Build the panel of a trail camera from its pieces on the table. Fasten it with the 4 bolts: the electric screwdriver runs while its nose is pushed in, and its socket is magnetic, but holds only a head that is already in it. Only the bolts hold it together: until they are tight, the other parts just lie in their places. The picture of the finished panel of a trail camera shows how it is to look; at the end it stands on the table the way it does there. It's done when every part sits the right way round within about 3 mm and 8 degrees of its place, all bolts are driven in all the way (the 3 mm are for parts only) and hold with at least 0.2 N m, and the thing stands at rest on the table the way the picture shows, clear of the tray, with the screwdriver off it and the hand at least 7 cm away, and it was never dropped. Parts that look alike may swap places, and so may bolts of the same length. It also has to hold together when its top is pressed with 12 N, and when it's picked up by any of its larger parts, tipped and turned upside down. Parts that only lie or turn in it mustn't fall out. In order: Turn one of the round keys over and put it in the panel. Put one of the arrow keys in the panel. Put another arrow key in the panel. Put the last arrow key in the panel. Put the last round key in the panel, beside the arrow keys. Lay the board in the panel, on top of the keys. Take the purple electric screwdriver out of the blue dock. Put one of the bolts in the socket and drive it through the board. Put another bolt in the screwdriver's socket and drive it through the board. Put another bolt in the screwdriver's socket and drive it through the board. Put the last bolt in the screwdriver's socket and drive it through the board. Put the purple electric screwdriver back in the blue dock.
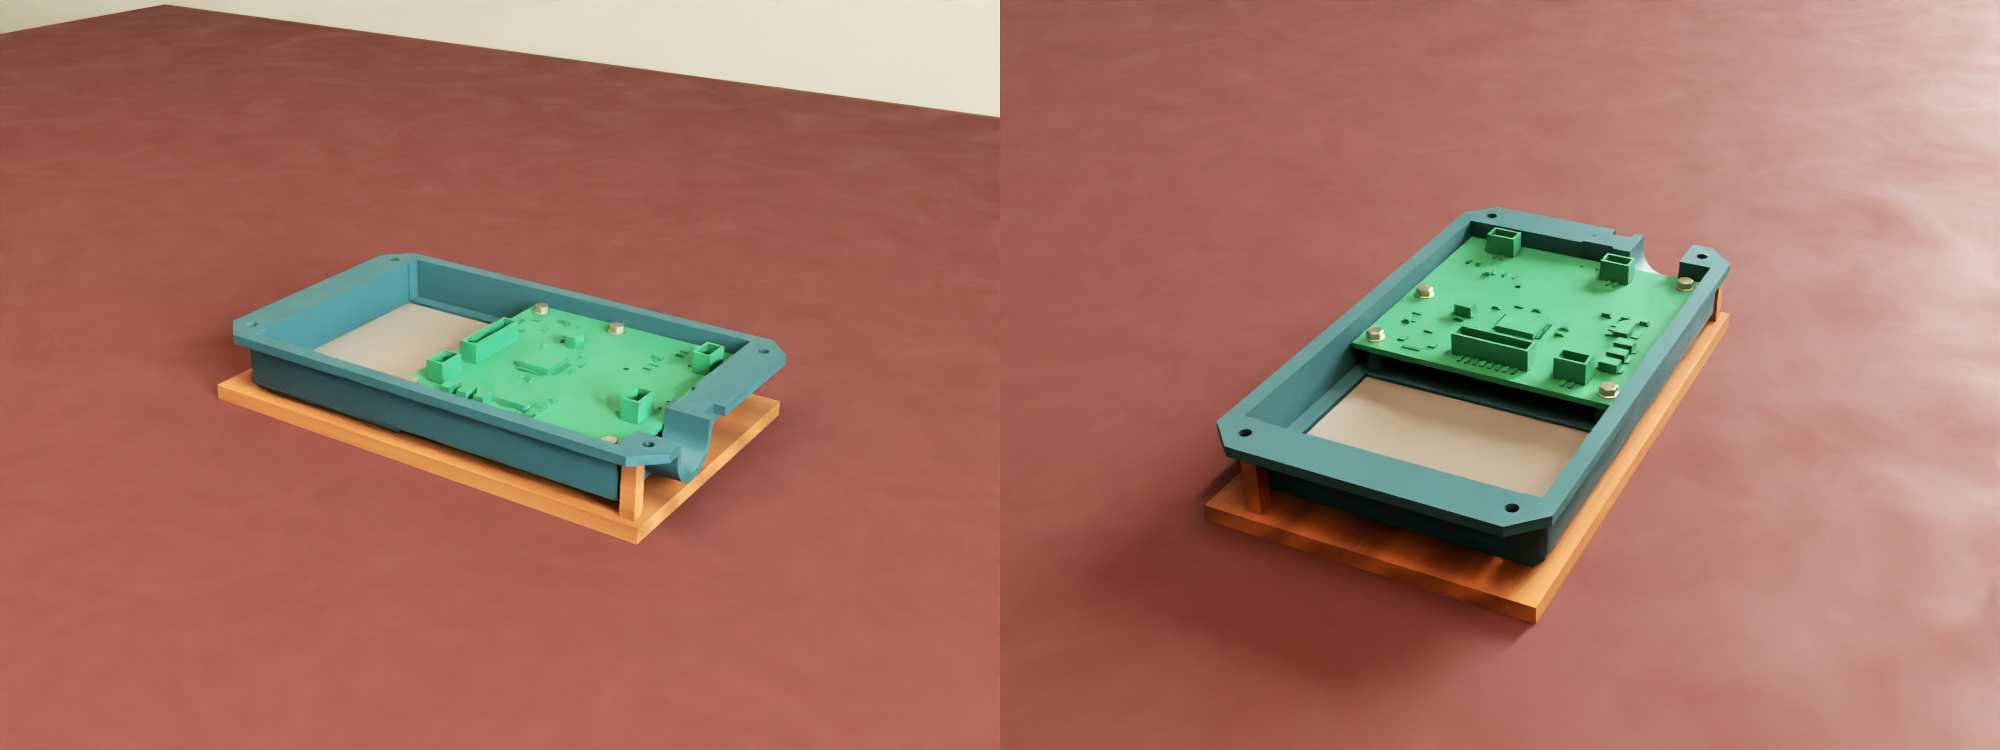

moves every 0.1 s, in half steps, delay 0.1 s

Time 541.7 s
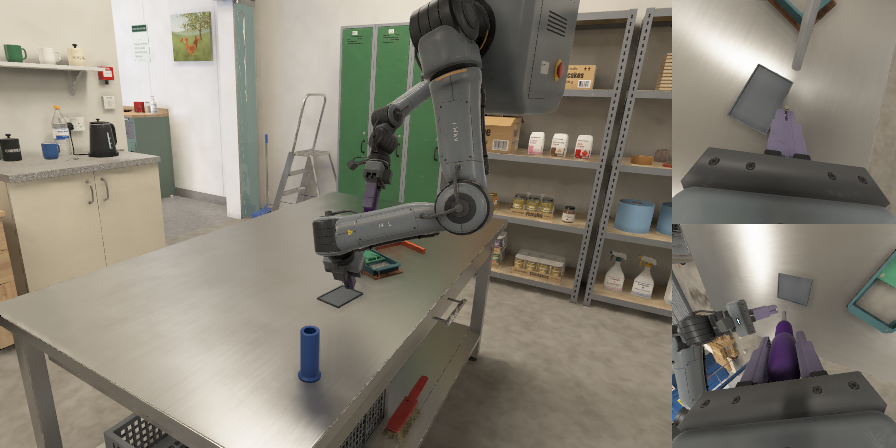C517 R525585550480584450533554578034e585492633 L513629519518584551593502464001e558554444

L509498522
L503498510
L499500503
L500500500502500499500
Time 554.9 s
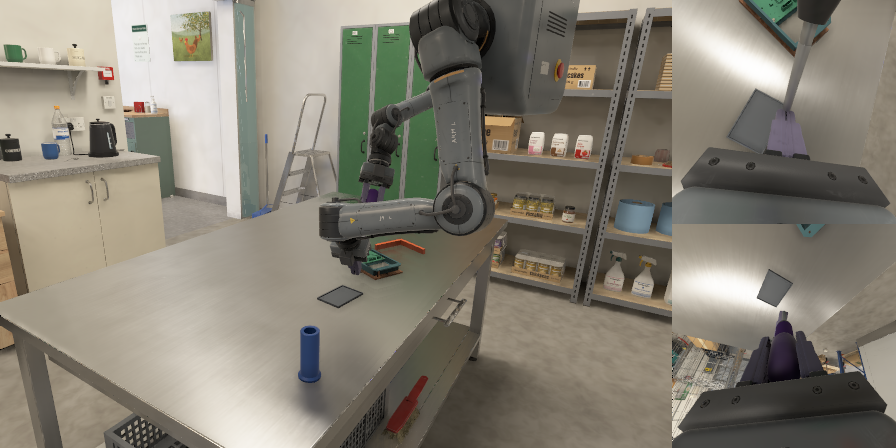C517 R525585549480584450598518492034e591503633 L516622527518584551593502464001e558554445

R497500499496506497500
R499498498
hold
hold
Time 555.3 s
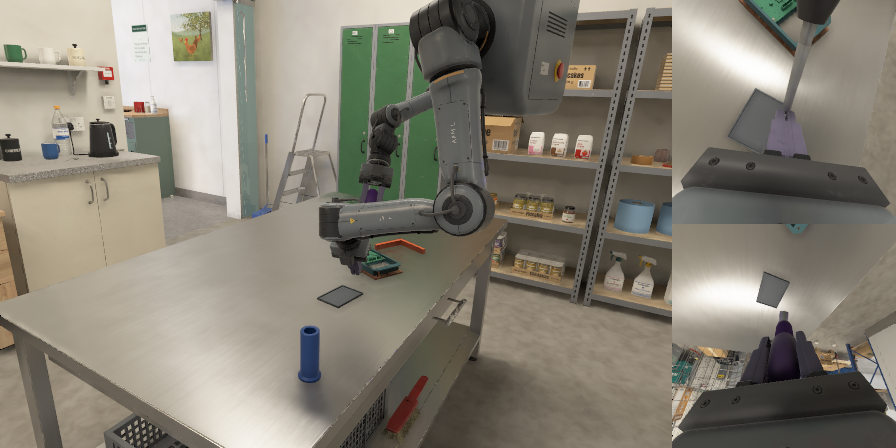C517 R524585549481584450598513484034e591503633 L516622527518584551593502464001e558554445

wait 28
L501500502500500500515
L501500502500500500514
hold
hold
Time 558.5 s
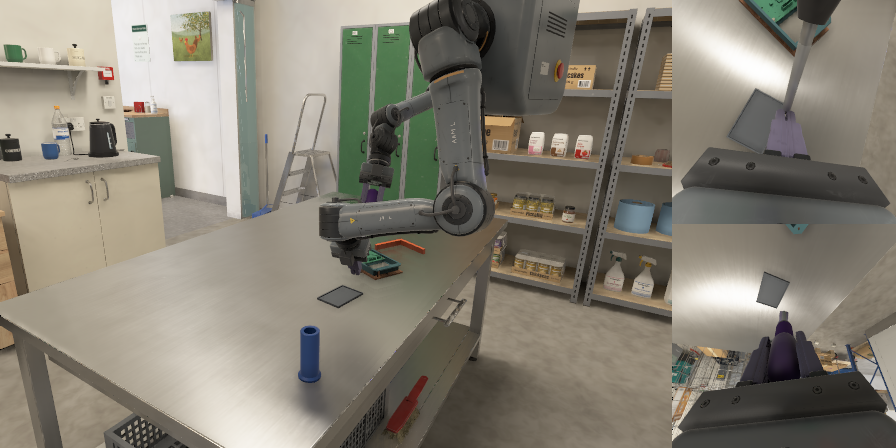C517 R525585549481584450598513484034e591503633 L516622527518584551593502464002e558554445

hold
hold
L499502498
L498508496
L497512493
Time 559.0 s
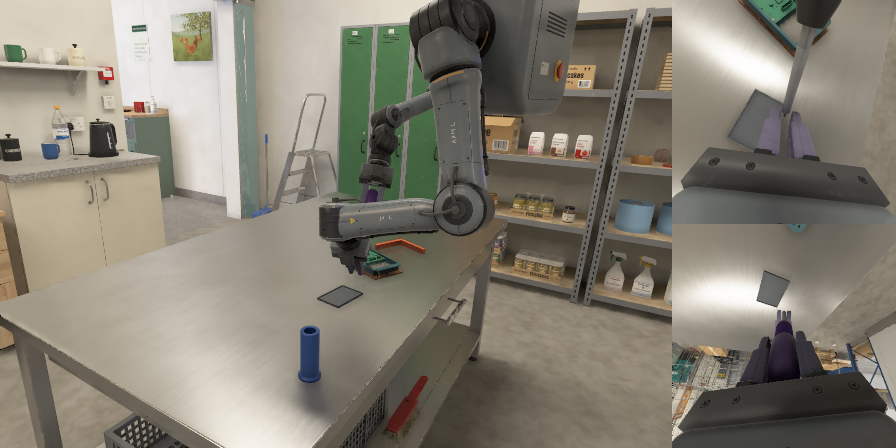C517 R524585549480584449598513484034e591503633 L516622527518584551593502464015e558554445

L496514491
L495516489
L496516491
L498512492
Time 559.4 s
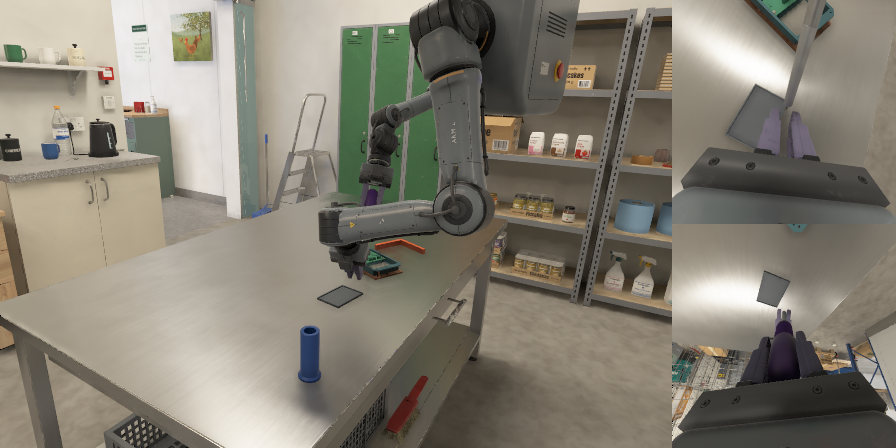C517 R524585549480584449598513484034e591503633 L515626525518584551593502464015e558554445

L497508495
L498506496
hold
hold
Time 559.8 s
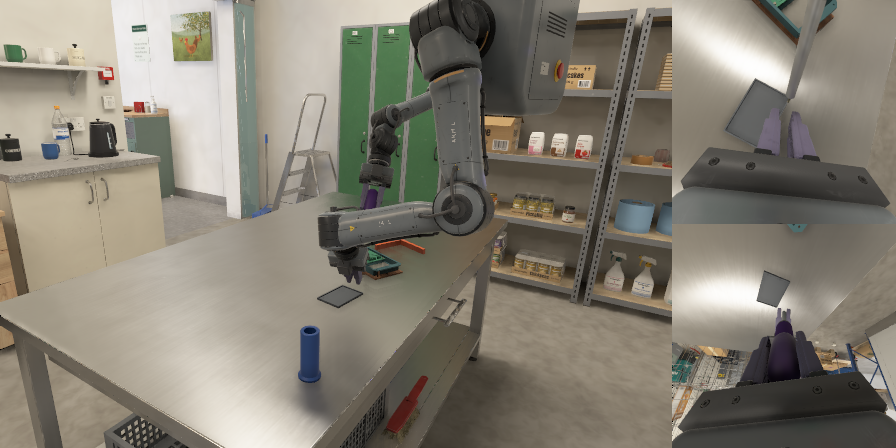C517 R524585549480584449598513484034e591503633 L515628524518584551593502464015e558554444

hold
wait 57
R499498503501498502500 L500500500501502502484
R498498505504496503500 L502500504502504504500
R498498510505492502500 L502500508502508508500
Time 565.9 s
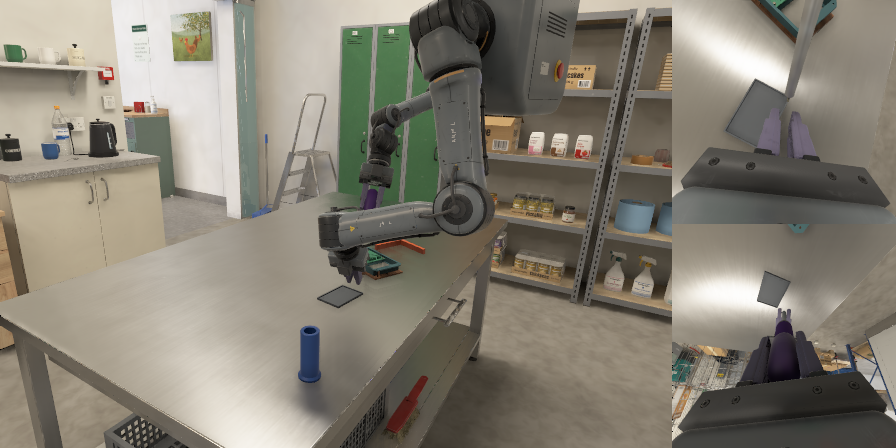C517 R524585549480584450598514485034e591503633 L515628524518584551593503463015e558554444

R497498517509486505500 L503498512503514512500
R497500526512480507500 L504498513505518515500
R497500530517476507500 L506498517506524522500
R495500531517472507500 L506498522507526523500
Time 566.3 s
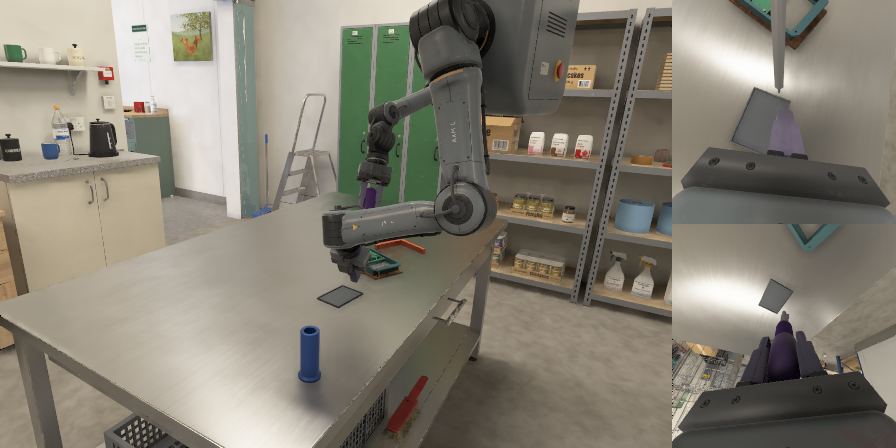C517 R524585554483588455598518498034e589500633 L516628527516584552587513452000e558554443

R493498532517472507500 L506498522507526523500
R496498533519472506500 L506498522507526523500
R495500531519472506500 L506498522505526524500
R493500532517472507500e479468493 L505498520505526524500
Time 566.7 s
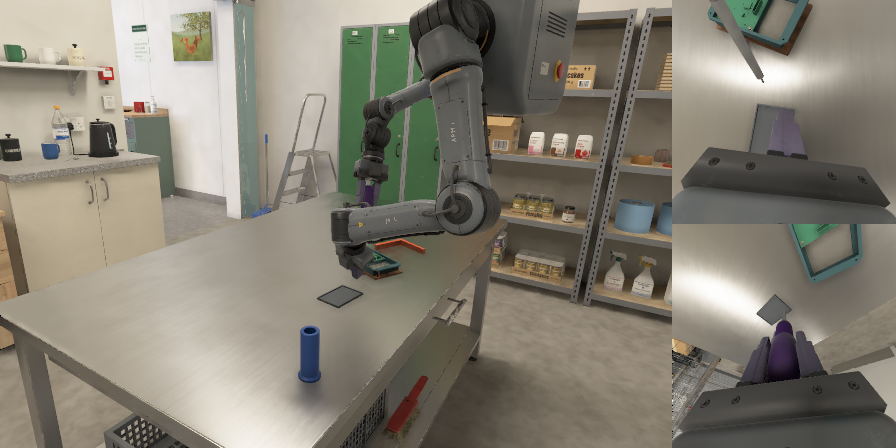C517 R523585561487593464595522523034e585494632 L517627532511584553571531437000e559553442

R494498534516470506500 L507498519507526523500
R493498532515470504500 L508500521506526522500
R495498531517470503500 L508500521504526522500
R493496532517470503500 L506498522503528525500
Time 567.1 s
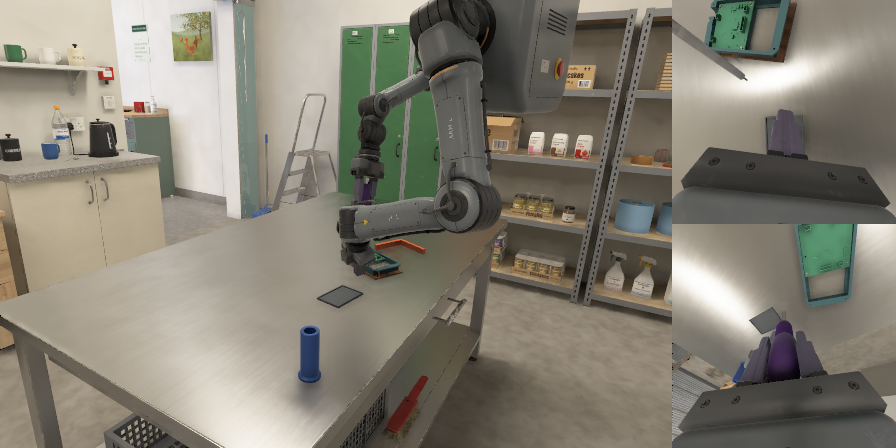C517 R522586568491596474586521547034e580488631 L519627536507583555550544426000e558552440

R494498534514470502500 L506498522503526525500
R496500533514470502500 L506496522502526523500
R495498531516470501500 L508496521502526523500
R493498532515470499500 L506498522505526524500
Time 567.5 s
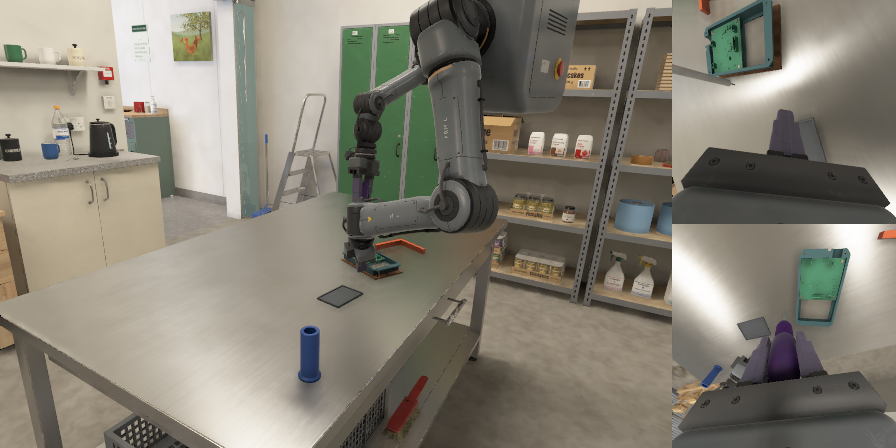C517 R521586576494599484572515568034e576483628 L520627541503583555525553419000e556551438

R494498534514468497500 L505498520502526523500
R496500533514470497500 L505498520502526523500
R495502531513472498500 L506498522502526523500
R495506527510474497500 L508500521501526524500
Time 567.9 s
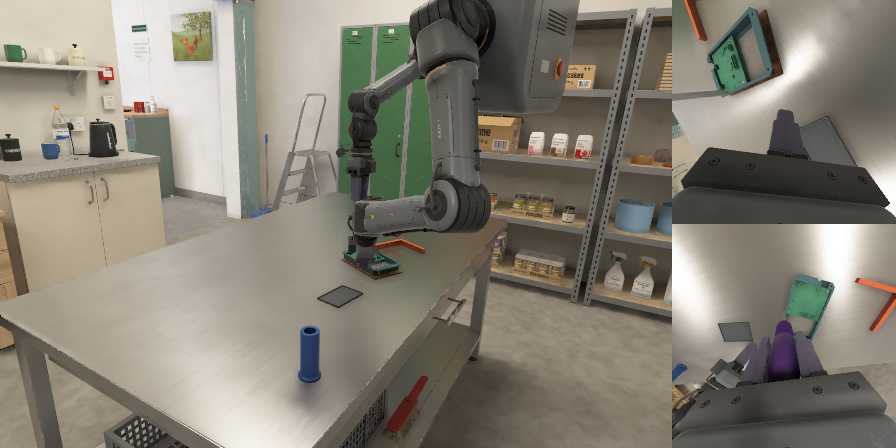C517 R520586584499600494554506584034e572478625 L521627545499582557498557418000e552551437

R496510520508480498500 L507498523501526524500
R498512514506488499500 L506498522501526524500
R499514507504494500500 L507498519501526524500
R499510503 L508498521501526524500
